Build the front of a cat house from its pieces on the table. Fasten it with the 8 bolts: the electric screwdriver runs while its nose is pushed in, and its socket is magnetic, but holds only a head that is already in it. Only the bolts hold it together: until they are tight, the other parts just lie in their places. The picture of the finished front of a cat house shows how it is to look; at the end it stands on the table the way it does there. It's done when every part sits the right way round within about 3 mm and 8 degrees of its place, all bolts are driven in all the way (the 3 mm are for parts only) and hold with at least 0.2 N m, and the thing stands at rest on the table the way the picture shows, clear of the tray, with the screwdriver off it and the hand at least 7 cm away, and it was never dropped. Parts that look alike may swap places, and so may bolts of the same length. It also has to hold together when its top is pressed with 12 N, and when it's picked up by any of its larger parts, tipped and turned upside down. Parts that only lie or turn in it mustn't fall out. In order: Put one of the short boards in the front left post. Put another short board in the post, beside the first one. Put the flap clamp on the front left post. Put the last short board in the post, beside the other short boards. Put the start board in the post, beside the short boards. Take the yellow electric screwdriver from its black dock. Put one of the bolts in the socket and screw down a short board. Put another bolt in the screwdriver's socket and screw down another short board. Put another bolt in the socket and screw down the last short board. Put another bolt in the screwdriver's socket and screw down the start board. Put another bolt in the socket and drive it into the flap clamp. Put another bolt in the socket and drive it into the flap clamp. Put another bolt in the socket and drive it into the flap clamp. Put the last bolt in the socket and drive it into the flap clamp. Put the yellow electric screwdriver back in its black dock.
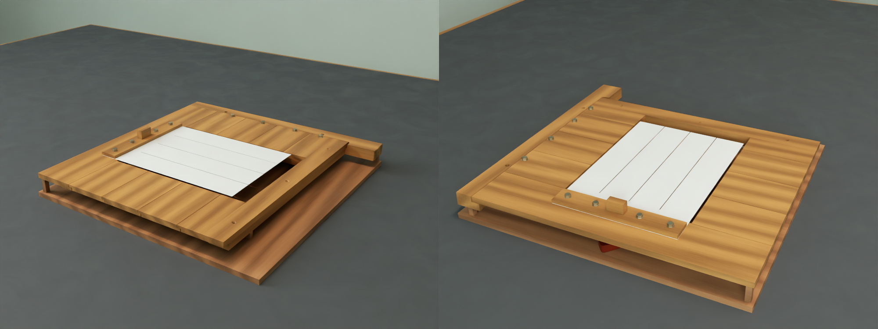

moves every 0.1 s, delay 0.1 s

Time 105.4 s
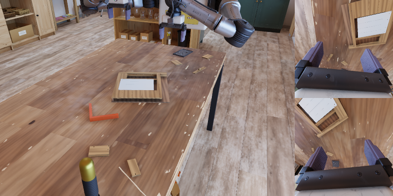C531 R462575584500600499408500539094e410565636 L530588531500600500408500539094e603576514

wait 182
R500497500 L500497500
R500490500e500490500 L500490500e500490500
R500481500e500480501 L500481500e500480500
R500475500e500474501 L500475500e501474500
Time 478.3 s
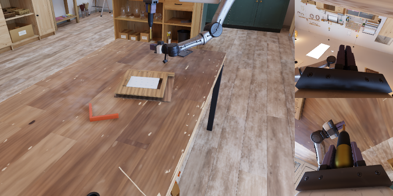C531 R505582656499600499439501579036e452540718 L504639656420506559441500420002e612611663

L498500500
hold
hold
hold
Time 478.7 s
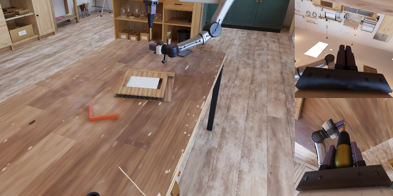C531 R505582656499600499439501579036e452540718 L504639656419505558442499419002e612611663

L500500500
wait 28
R499502500
R499506501
R499510502
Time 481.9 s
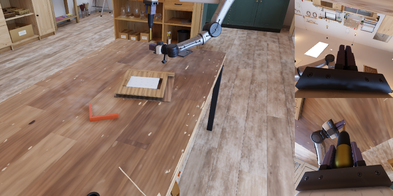C531 R505583656499600499439501579036e452541718 L504639656419505558441499419002e611611663

R498513503
R498511502
R500508502
R500504500
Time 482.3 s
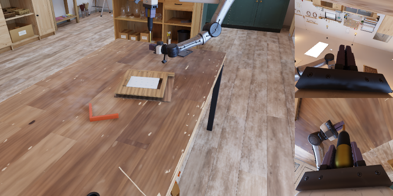C531 R505589657499600499439501579036e452543720 L504639656419505558441499419002e612611663

R500502499 L500499500
R500502499
R500503499
R500502500
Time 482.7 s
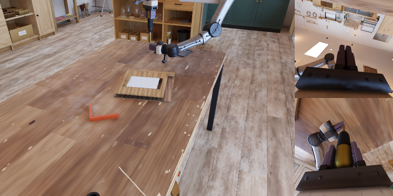C531 R505590657500600499439501579036e452544719 L504639656419506558442500419002e612611663

R500502500500501501500
R500501500500517501500
R500501500500538500500
R500501500500548500500e500501499
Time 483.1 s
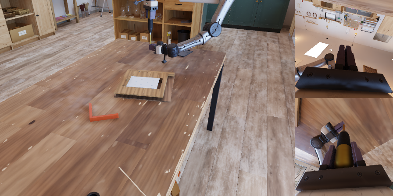C531 R505590657499600499464501593036e452544719 L504639656419506558441500419002e612611663

R500502500500549501500 Le501499496
R500501499500545500500
R500500498500538500500
R500501500500512500500
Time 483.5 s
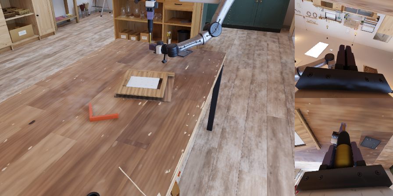C531 R505591656499600500530500595036e452544718 L504639656419506559441499419002e612611662

R500500501500482500500
R499500501500462500500
R499500500500453500500
R499500500500451500500
